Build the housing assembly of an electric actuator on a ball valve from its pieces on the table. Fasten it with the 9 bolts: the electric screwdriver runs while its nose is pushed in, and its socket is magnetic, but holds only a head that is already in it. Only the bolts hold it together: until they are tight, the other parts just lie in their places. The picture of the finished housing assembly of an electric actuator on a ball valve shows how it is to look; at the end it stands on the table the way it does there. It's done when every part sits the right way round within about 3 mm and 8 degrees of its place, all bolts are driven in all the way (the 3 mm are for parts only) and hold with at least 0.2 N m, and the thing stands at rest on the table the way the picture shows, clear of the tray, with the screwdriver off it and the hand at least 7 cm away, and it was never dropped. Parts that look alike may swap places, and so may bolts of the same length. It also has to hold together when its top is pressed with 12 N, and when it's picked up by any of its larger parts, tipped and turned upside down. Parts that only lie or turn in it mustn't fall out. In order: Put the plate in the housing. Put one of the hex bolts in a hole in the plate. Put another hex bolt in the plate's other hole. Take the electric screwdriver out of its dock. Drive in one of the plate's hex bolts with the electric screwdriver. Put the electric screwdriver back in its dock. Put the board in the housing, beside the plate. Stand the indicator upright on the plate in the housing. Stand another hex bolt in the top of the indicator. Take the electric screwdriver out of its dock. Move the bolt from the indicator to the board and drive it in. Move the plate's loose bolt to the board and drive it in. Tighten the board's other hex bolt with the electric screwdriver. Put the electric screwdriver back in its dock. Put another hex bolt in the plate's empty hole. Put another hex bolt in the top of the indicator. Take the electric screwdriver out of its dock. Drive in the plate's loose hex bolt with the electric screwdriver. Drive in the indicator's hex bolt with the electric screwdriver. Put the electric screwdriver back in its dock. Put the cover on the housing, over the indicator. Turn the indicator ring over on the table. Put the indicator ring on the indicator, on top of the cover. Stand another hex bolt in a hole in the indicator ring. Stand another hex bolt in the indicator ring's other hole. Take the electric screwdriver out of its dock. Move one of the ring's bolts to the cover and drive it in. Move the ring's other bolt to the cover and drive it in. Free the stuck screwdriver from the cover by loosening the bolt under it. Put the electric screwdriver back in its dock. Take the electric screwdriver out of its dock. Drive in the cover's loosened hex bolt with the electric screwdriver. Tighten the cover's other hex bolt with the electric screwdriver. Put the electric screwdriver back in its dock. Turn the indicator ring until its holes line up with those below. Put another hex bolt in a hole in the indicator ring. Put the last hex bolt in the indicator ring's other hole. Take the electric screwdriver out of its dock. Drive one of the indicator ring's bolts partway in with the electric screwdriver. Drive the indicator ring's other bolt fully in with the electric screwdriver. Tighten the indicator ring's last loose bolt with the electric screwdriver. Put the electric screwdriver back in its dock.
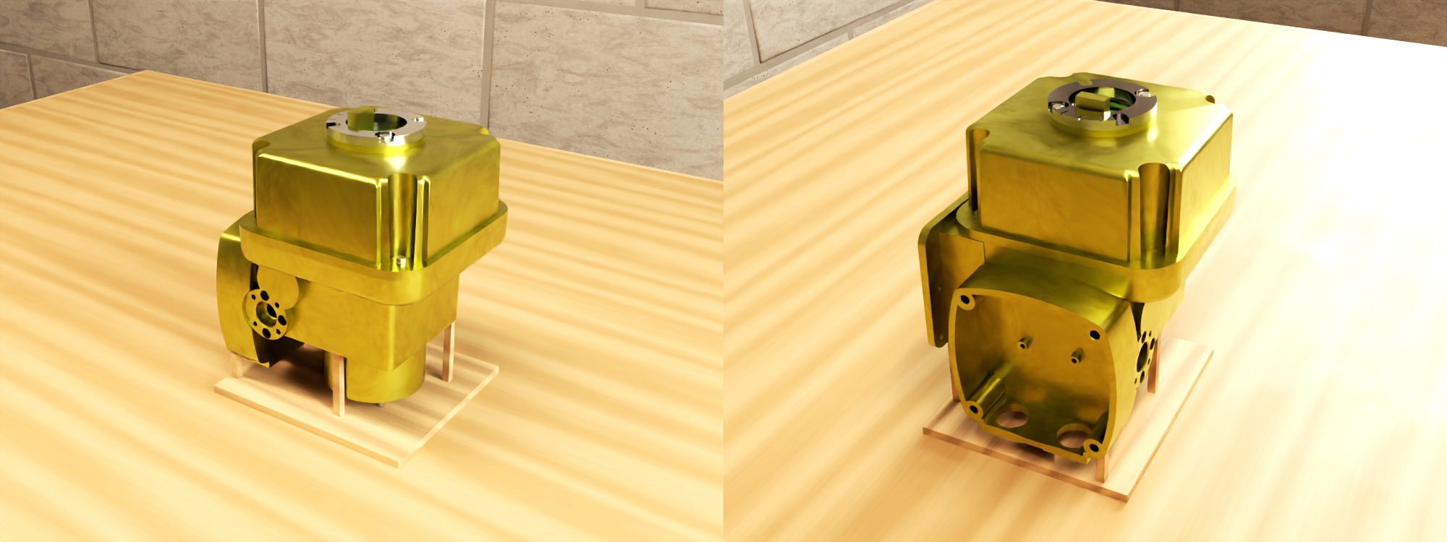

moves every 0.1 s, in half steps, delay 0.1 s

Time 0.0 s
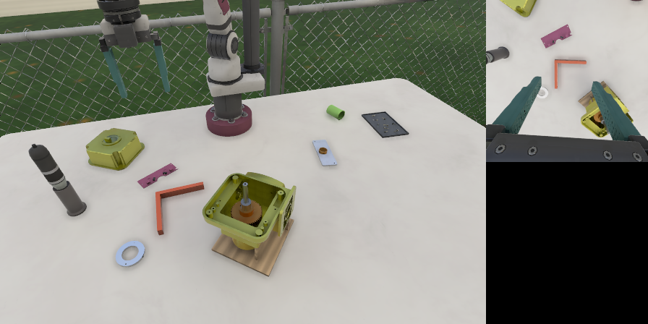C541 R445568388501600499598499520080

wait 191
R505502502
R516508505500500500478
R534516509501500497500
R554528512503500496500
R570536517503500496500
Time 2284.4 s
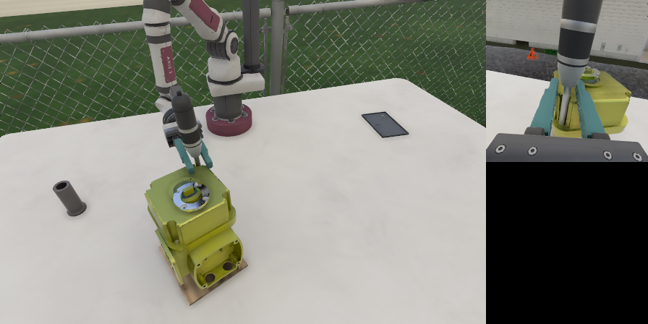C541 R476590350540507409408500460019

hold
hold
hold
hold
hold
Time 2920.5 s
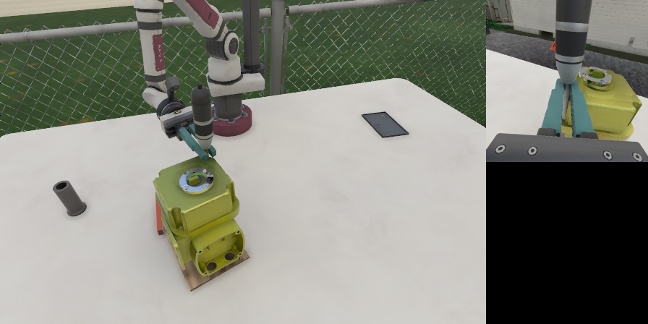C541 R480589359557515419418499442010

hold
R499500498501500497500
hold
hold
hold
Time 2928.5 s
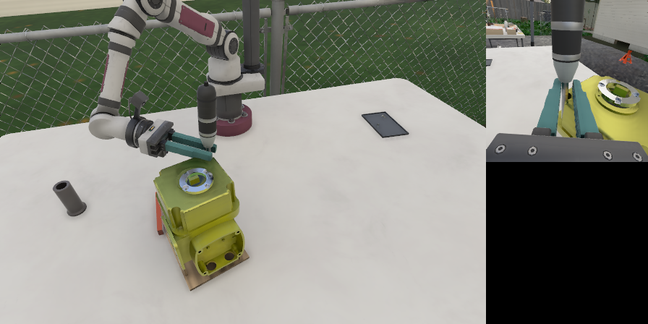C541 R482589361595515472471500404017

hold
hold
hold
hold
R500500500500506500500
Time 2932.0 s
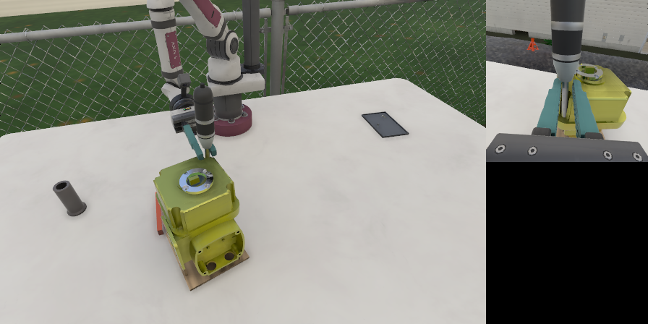C541 R479589359539515409408500461017

hold
R503500496500504500500
R506500494500506500500
R505498497
hold
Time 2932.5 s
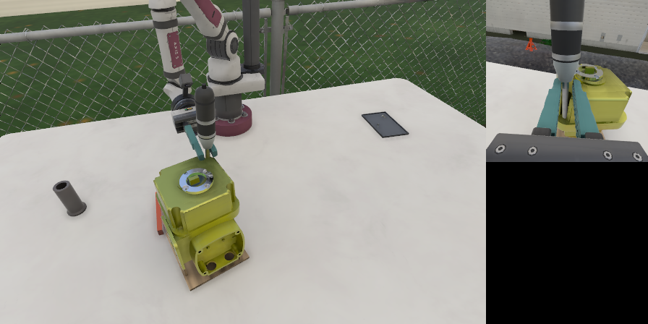C541 R480589359537515408407500463017

hold
hold
hold
hold
hold
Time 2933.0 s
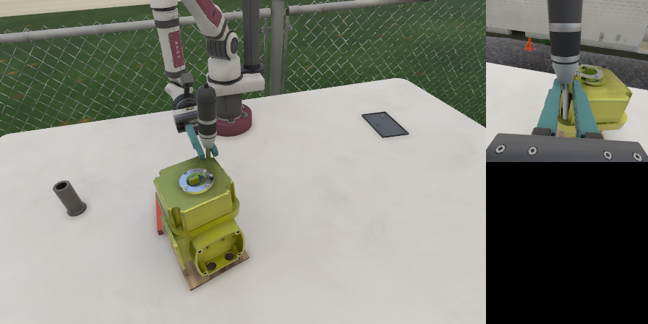C541 R480589359537515408407500463017

hold
hold
R500500500500500500483
hold
hold
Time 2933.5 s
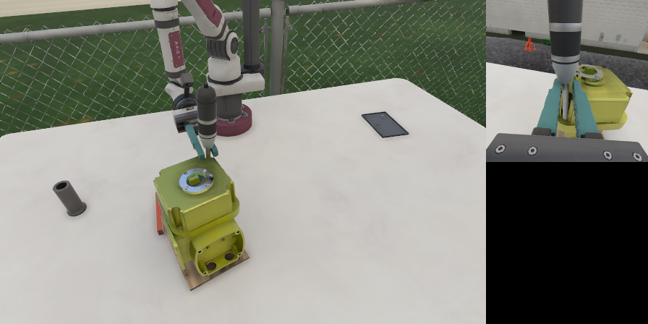C541 R480589359537515408407500463017

hold
hold
hold
hold
hold
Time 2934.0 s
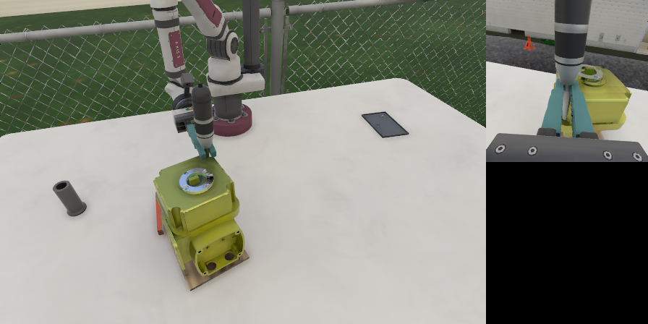C541 R479589359536515408407498463010

hold
hold
hold
hold
hold
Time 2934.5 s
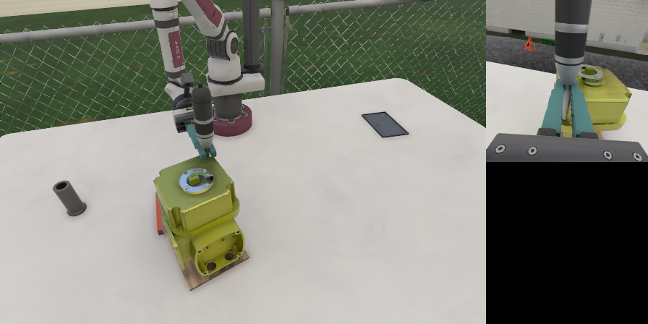C541 R480589359536515408407498463010

hold
hold
hold
R500500500501502497500
hold
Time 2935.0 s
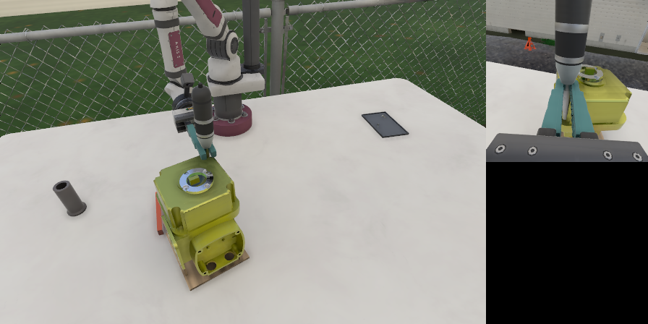C541 R480589359537515408407499463010

hold
hold
hold
hold
hold
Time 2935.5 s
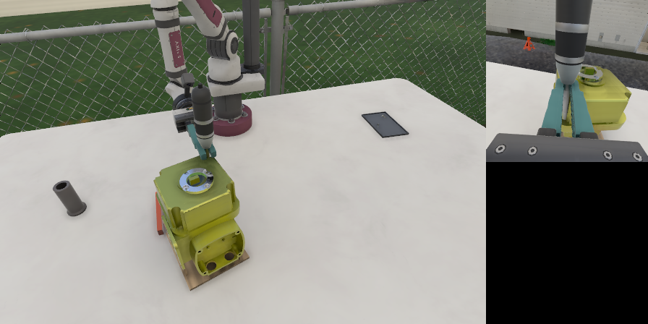C541 R480589359536515408407499464009

hold
R501500502
hold
hold
hold
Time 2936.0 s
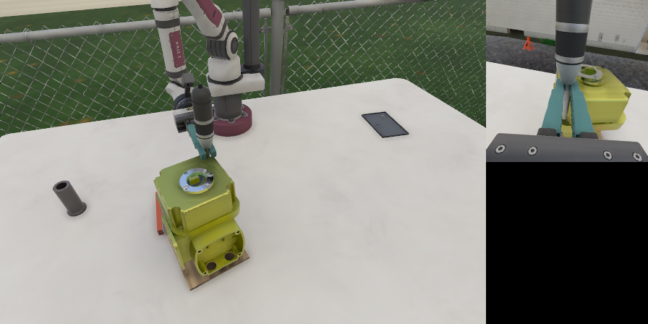C541 R480589359536515408407499464009

hold
hold
hold
hold
hold
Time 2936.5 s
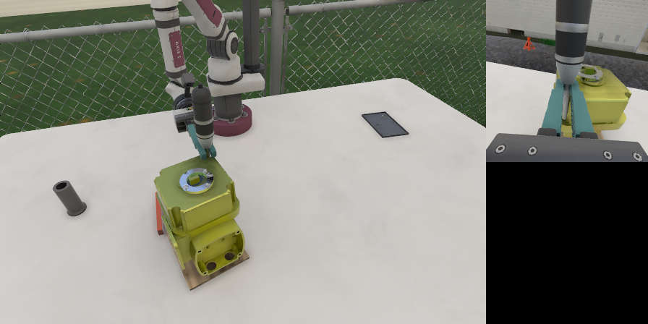C541 R480589359536515408407499464009

hold
hold
hold
hold
hold
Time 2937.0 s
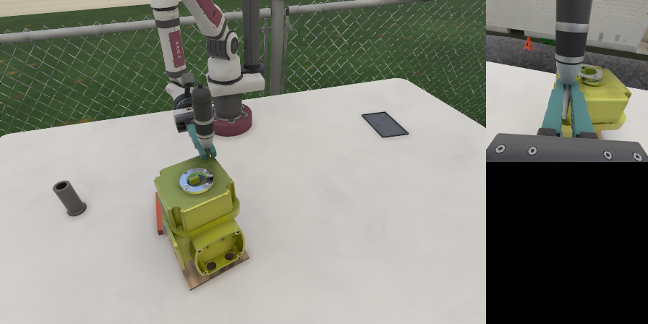C541 R480589359536515408407499463009

hold
hold
hold
hold
hold
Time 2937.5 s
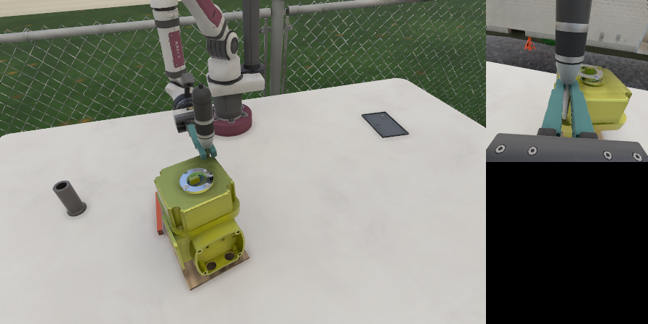C541 R480589359536515408407499463009

hold
hold
hold
hold
hold
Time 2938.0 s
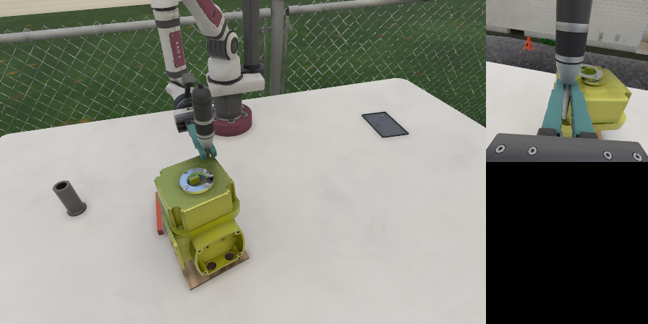C541 R480589359536515408407499463009

hold
hold
hold
hold
hold
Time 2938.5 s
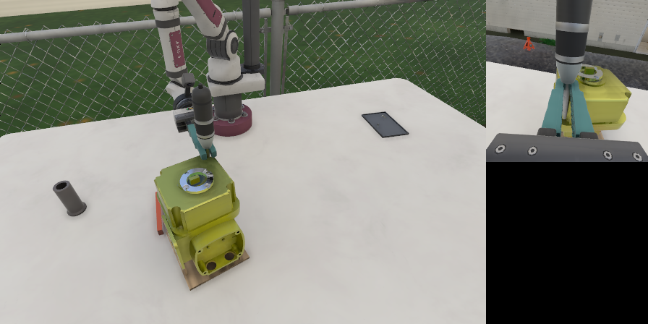C541 R480589359536515408407499464009

hold
hold
R499500503499502503500
R498500505497500506500
hold
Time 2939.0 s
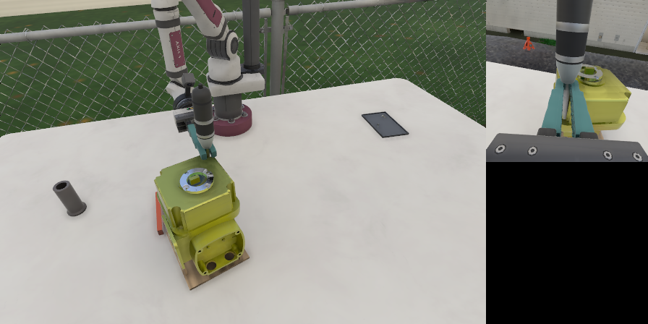C541 R480589359535515408407497464009

R497500504501498502500
R499500503501488502500
R501500502500478500500
R501500502499472498500
R501500502498470501500
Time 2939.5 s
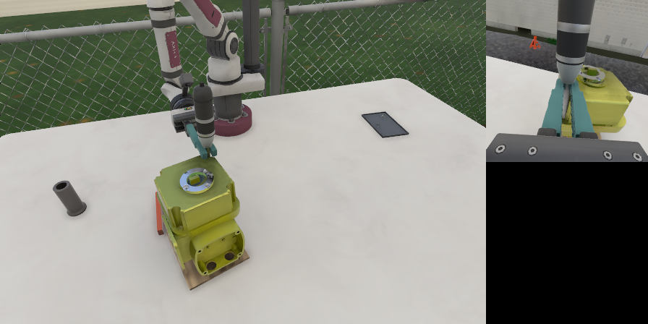C541 R480589360546515413412496453009

R501500502498470501500
R501500502500470500500
R501500502500472500500
R502500504500470500500
R502498504498472501500
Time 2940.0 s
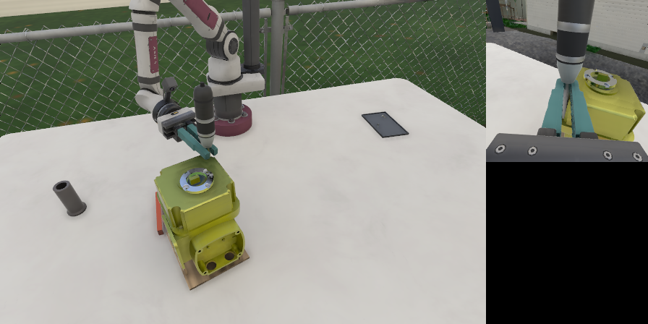C541 R481589360569515429429495430009

R502498504500472500500
R502498504500472500500
R500498504499470498500
R500498504499470498500
R500498504500470500500
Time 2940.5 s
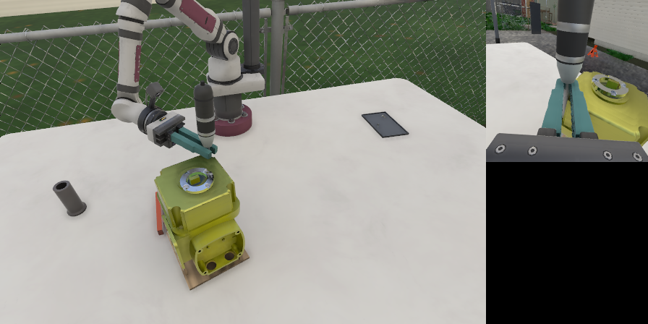C541 R481589362586515451452495413009

R502498504500472500500
R501498502502472499500
R501498502501482497500
hold
hold
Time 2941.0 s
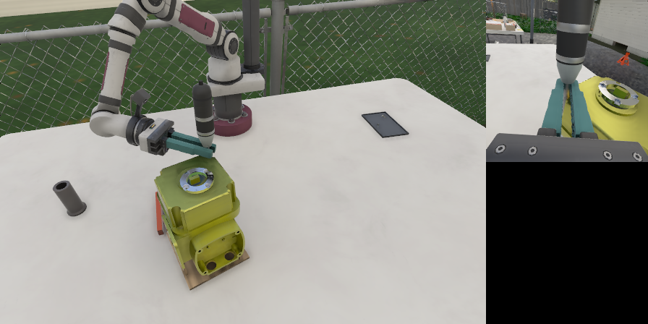C541 R482589362595515472472495404009

R500498500502500499500
hold
hold
hold
hold
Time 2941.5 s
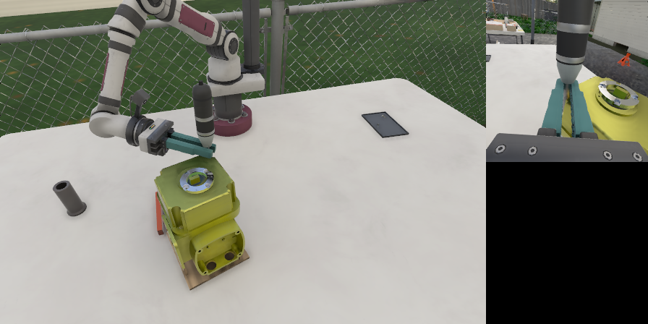C541 R482589362595516472472495404009

hold
hold
hold
R503500501500500500515
R503500501499500498514
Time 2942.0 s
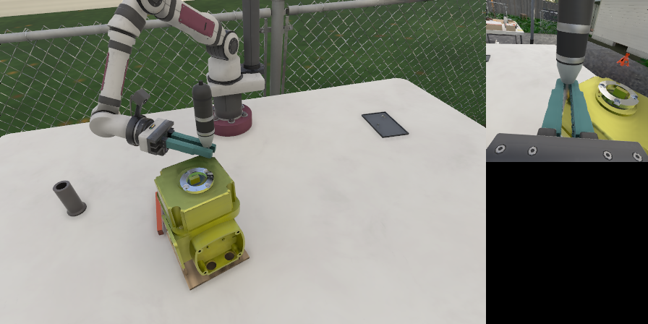C541 R482589362594516471471495404009

R502500499501506497500
R499502498502518499500
R498502496500530500500
R498500496500534500500
R498498496500532500500
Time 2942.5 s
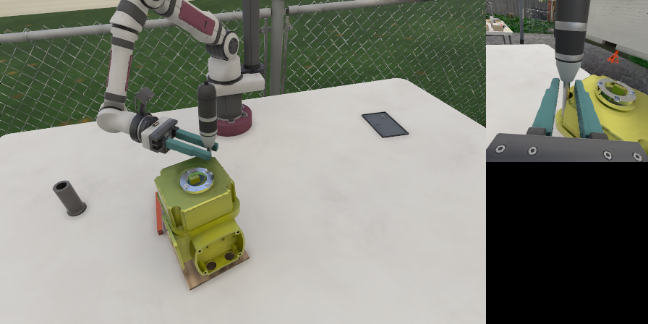C541 R482589362589515457457495410023

R496500497500532500500
R495500496500532500500
R495500496500532500500
R498500496500532500500
R499500498502532499500
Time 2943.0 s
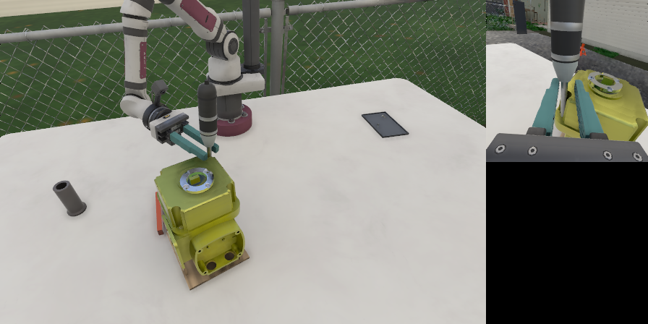C541 R481589361572515432432495427023

R497500499502532499500
R496500497502532499500
R496500497500534500500
R496500497500534500500
R497500499500526500500
